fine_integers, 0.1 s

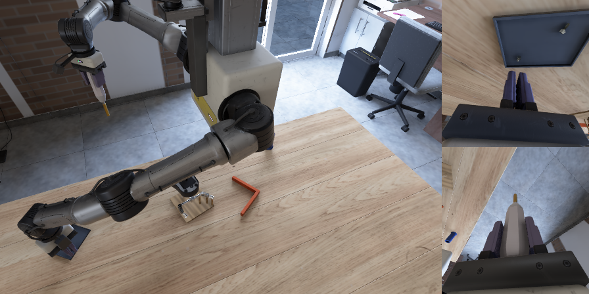R 402 -239 1170, 0 0 -100, 70 -72 0, 34. L 640 144 804, -13 20 -97, -82 -57 0, 5. Base. Camera 337 664 1701, -29 -61 -73, -91 41 2
40178,-23949,116970,29090,11844,-33,3382,63961,14421,80442,-26626,14004,3242,463,0,0,0

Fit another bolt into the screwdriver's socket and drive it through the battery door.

40200,-23960,117101,29098,11849,-58,12,64351,13934,80358,-27172,13984,2166,963,-14,-1,0
